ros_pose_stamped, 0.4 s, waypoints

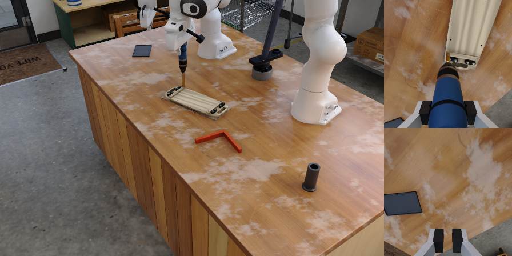R 401 -400 219, 0 0 -100, 65 76 0, 10. L 399 -102 213, -1 1 -100, 87 50 0, 36. Camera 1173 1180 917, -43 -67 -60, -84 55 -2
right_pose: {position: {x: 0.4007, y: -0.3998, z: 0.2192}, orientation: {x: -0.344, y: -0.939, z: -0.001, w: 0.002}}
right_gripper: {position: 0.0097}
left_pose: {position: {x: 0.3993, y: -0.1018, z: 0.2134}, orientation: {x: -0.501, y: -0.866, z: -0.004, w: 0.006}}
left_gripper: {position: 0.0362}

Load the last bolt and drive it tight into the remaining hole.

right_pose: {position: {x: 0.4004, y: -0.4001, z: 0.2192}, orientation: {x: -0.344, y: -0.939, z: 0.000, w: 0.002}}
right_gripper: {position: 0.0098}
left_pose: {position: {x: 0.3993, y: -0.1019, z: 0.2144}, orientation: {x: -0.501, y: -0.866, z: -0.004, w: 0.005}}
left_gripper: {position: 0.0000}
